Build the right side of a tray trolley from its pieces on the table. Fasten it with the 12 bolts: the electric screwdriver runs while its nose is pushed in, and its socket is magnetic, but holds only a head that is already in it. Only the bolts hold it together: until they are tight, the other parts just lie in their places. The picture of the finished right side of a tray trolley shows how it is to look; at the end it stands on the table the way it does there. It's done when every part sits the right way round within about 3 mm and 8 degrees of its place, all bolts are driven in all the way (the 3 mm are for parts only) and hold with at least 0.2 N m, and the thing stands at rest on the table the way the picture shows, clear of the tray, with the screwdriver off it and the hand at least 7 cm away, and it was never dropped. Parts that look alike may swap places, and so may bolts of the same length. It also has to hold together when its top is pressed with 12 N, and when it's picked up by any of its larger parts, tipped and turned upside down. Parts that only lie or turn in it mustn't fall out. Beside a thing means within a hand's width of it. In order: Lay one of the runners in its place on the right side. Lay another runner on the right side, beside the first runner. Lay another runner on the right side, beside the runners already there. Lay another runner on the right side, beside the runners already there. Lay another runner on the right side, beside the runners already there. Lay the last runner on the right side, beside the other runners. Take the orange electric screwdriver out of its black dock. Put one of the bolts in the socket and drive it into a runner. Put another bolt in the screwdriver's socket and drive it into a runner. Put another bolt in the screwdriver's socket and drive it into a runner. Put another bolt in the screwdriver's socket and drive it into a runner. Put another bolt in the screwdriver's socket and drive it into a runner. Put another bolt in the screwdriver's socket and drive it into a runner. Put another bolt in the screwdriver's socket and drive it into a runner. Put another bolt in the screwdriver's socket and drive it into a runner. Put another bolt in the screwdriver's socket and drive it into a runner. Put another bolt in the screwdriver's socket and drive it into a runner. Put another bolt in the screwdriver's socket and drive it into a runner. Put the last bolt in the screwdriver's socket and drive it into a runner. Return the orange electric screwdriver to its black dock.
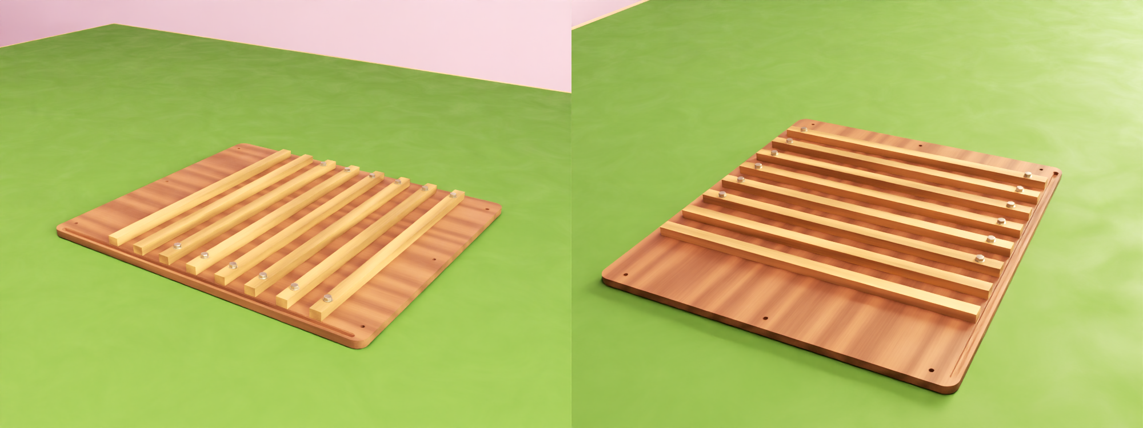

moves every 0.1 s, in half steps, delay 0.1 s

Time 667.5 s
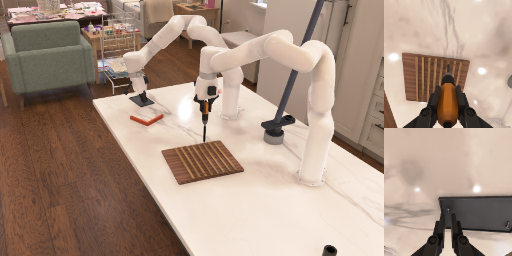C530 R432743755526597502449512585011e504629728 L517699641498600501589501545027e609613588

R500512500 L500506500
R497504501
R496502505 L500500500
R493502510
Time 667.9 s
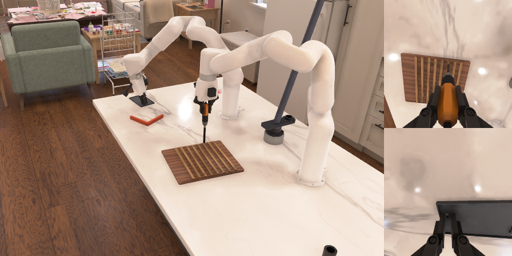C530 R431744755526597502450512586011e503630728 L517700641498600501589501545027e608613588

R492500514
R493498512
R496498509
R498494506
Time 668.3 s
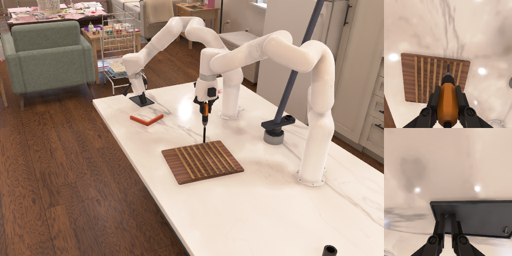C530 R430745757526596502450512586011e502631729 L517700641498600501589501545027e608613588

R499490502500502500500
R501486498502508501500
R503486497504516500500
R508488497505526498500
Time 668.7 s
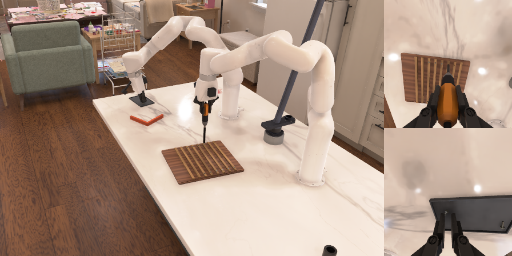C530 R430742758526597501454511588011e503631729 L517700641498600501589501545027e608613588

R508492497507532499500
R507494499509534500500
R506492496507532499500
R507494499508532497500
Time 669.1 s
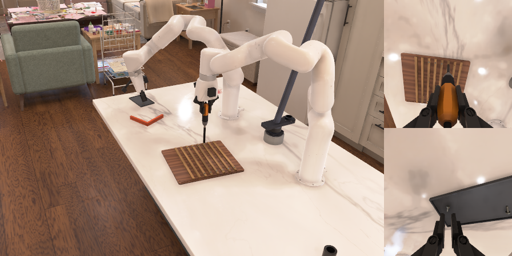C530 R431741757527596501475506597011e504630728 L517700641498600501589501545027e608613588

R505494498507528499500
R504498495505520498500
R504498500503512499500
hold
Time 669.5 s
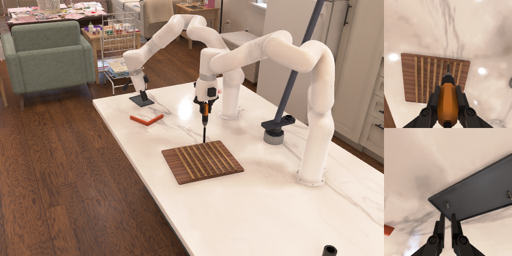C530 R433740757528596500494502600011e504629727 L517700641498600501589501545027e608613588

R500500500
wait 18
R500500500500500500503
R500500500500498500500 L500502500
R500504500500494500500 L500506500
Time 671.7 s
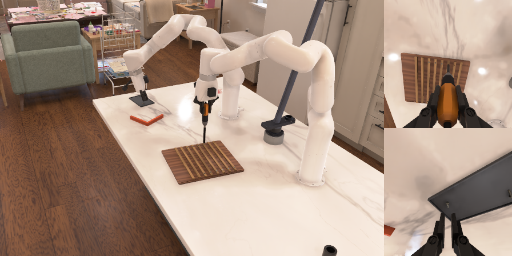C530 R433740757528596499494502600012e504629727 L517700641498600501589501545027e608613588

R500508500500490500495 L501510498
R500512500500486500500 L503508499
R500514500500486500500 L505508498
R501516498500490500506 L505512498
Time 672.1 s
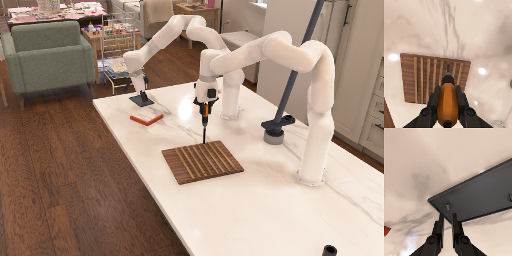C530 R433741757528596501487502599014e504629727 L517701641498600501589501545027e608613588

R500516500 L506516496
R500514500 L506516496
R500510500
R500506500 L505514498
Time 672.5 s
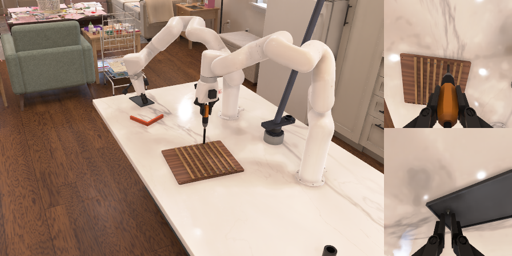C530 R433744757528596503483502598010e503631726 L518702640497600502589502545027e609612588

R500504500
hold
L503514497
hold
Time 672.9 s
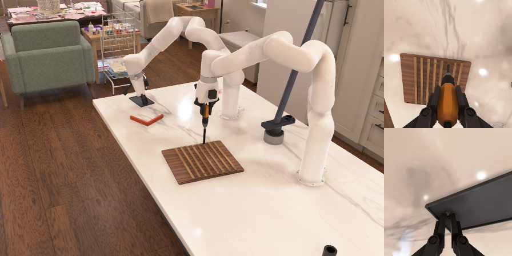C530 R433745757528596503483502599010e502631726 L518702640497600502589502545027e609612588

hold
hold
hold
hold
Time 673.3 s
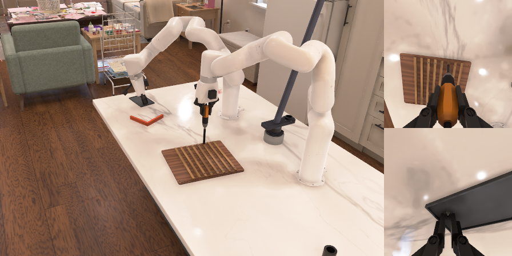C530 R433745757528596503483502599010e502631726 L518702640497600502589502545027e609612588

hold
hold
R500502500500500500490 L505514498
L505516498
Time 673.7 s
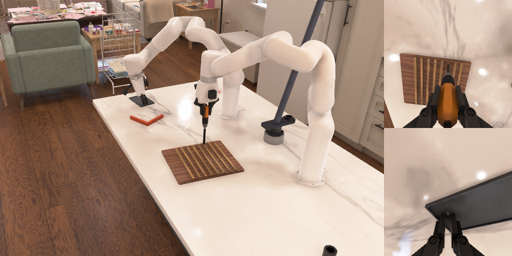C530 R433745757528596503483502599010e502631726 L518702640497600502589502545027e609612588

L505518498
hold
hold
hold
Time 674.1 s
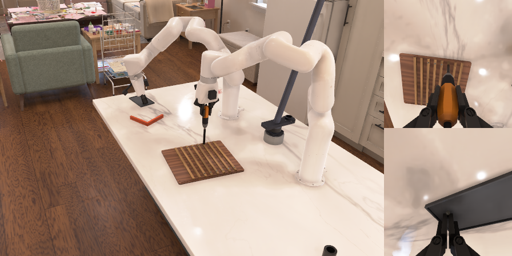C530 R433745757528596503483502599002e502631726 L518703640497600502589502545027e609612588

L505516498
hold
R500496500
R501488498 L505516498
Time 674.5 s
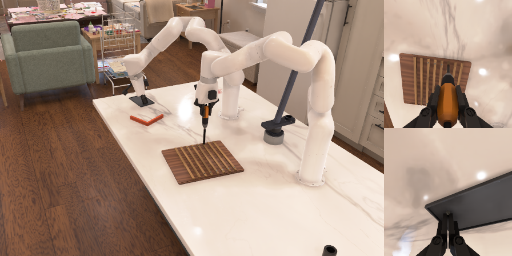C530 R433745757528596503483502599002e502631726 L518703640497600502589502545027e609612588

R500476500
R498460504
R498448504 L505516498
R501436498498498499500
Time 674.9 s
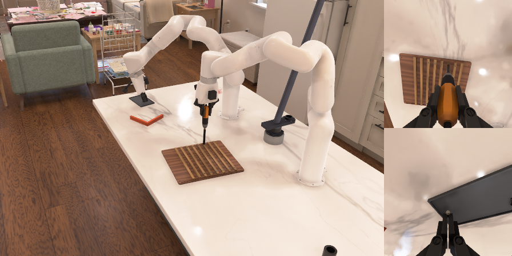C530 R433741757528596503483502599002e504629726 L518703640497600502589502545027e608613588

R509442489496496500500 L506516496
R517452481491492500500
R521466472485486500500
R530480461478482501500 L505516498
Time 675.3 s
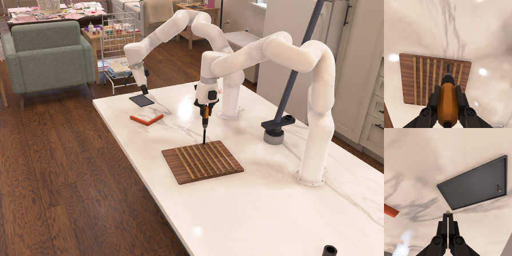C530 R435727754527596499478507597002e512622727 L518703640497600502589502545027e609612588

R535490454474480504500
R539496451471478507500
R539496451471476507500
R540496454471478507500
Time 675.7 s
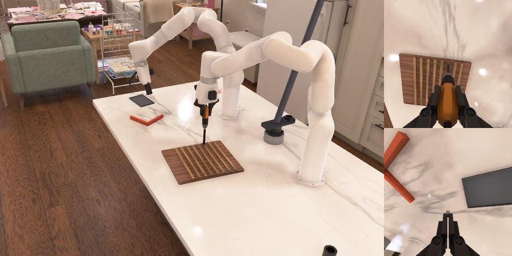C530 R441725745525596487465522591002e518619728 L518703640497600502589502545027e608613588

R540496452473478508500
R541496455472478510500 L506516496
R541496450471478511500
R540496452473480512500
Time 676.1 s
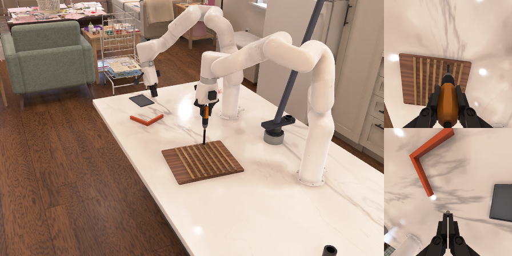C530 R451724734522593469446538575002e528614729 L518703640497600502589502545027e609612588

R540496452473480512500
R540494452473478512500
R540496454472478514500
R540494452473480517500
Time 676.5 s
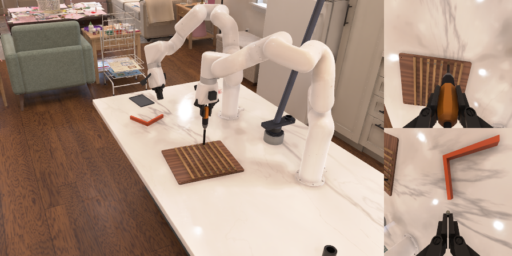C530 R460723723520587455432545557002e536611729 L518703640497600502589502545027e609612588

R543496451473482517500
R541494450473482517500
R540496452473482517500
R540494452474482519500
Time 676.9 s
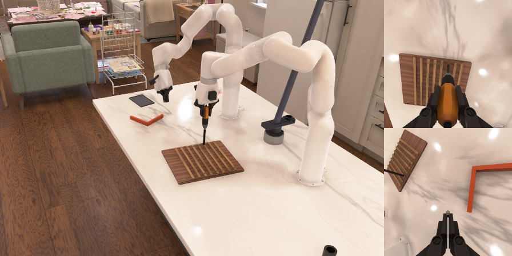C530 R468722714517580443420545540002e541610729 L518703640497600502589502545027e609612588

R541496450474482519500
R540494452474484519500
R541494455476484520500
R540494454475486522500
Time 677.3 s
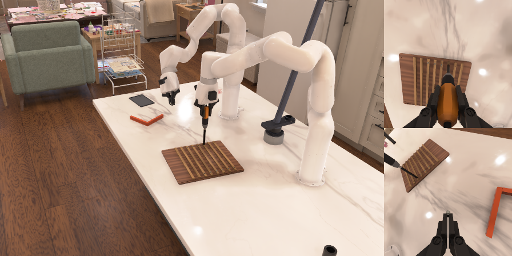C530 R476721703514570430410539520002e547609729 L518703640497600502589502545027e609612588

R540494452475486522500
R540494452475486522500
R540492452474486524500
R542492453474488524500
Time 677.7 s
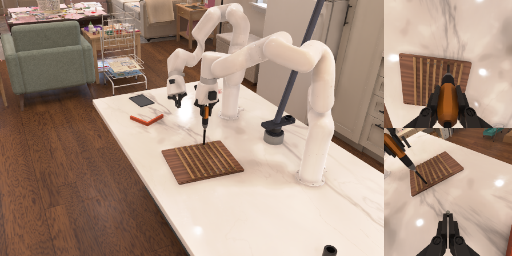C530 R486719692512557419403523502002e553609729 L518703640497600502589502545027e609612588

R539494456476490525500
R535494459480492522500
R530496467483494519500
R520498478488496512500
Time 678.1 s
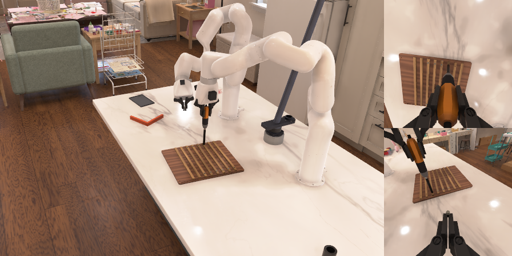C530 R494718683509545411400505493002e557609729 L518703640497600502589502545027e609612588

R511498490492498508500
R504498495
hold
hold
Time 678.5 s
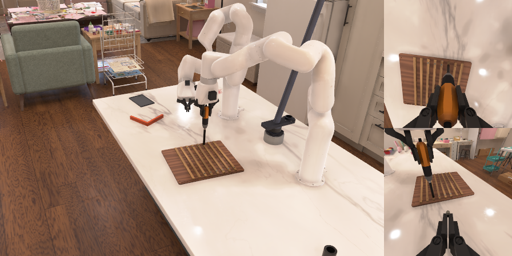C530 R496718680508541409400500491002e557609729 L518703640497600502589502545027e609612588

hold
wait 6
R501500498500498500500 L505514498
R499500493500496500500 L503506499
R498502484502492501500 L500500500
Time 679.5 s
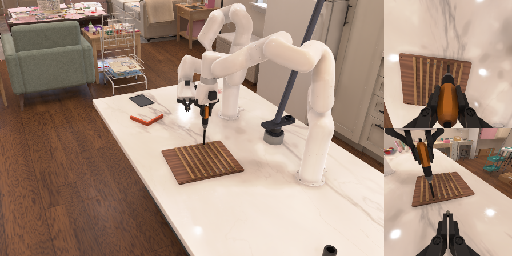C530 R496718680509542410401500490002e556609729 L517703640497600502589502545027e608613588

R497502472502488501500 L498498499
R495500461503484499500 L499500502498500499500
R492500448502478501500 L507500505496500505500
R491500440502472501500 L518502510493500512500
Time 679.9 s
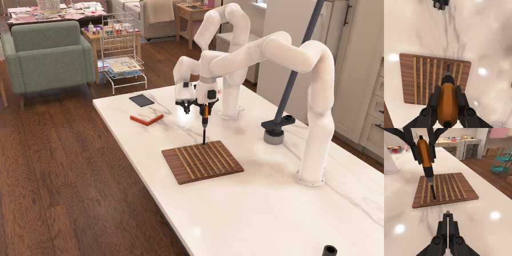C530 R495718673518543412402500480002e552609728 L517703641497600501589502545027e608613588

R496500435500472500500 L525502513490500518500
R500500430498474499500 L529504513489500519500
R505500433498480499500 L529506513490500522500
R509498434498484499500 L531508514489500521500
